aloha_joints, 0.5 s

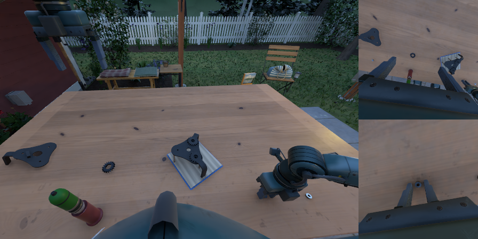R joints 82 89 -113 139 -114 70 -127, 249 -323 17, -1 1 -100, 0 -100 -1, 30. L joints 115 34 -85 67 -78 115 -144, 521 245 381, 0 0 -100, 0 -100 0, 110. Torso joints 328. Base. Head -5 41. Camera 113 -7 504, 75 -6 -66, -8 -100 0
[2.002, 0.598, -1.483, 1.162, -1.356, 2.010, -2.513, 1.00, 1.439, 1.560, -1.970, 2.422, -1.984, 1.229, -2.210, 0.27, 0.328, 0.000, 0.000, 0.000, -0.083, 0.717]

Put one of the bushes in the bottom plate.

[2.002, 0.595, -1.484, 1.158, -1.356, 2.010, -2.514, 1.00, 1.422, 1.545, -1.979, 2.406, -2.002, 1.210, -2.203, 0.27, 0.328, 0.000, 0.000, 0.000, -0.083, 0.716]
